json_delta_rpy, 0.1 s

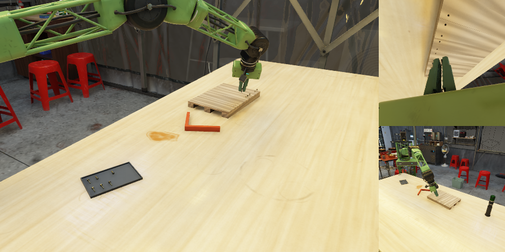R 1135 431 75, 4 36 -93, -95 30 8, 6. Base. Camera 645 -668 506, 20 87 -45, 97 -23 0

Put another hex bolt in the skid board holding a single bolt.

{"arm": {"position": {"x": 4.6, "y": 2.4, "z": -6.1}, "rotation": {"roll": 0.1, "pitch": -0.5, "yaw": 0.5}, "grip": 0.00}}
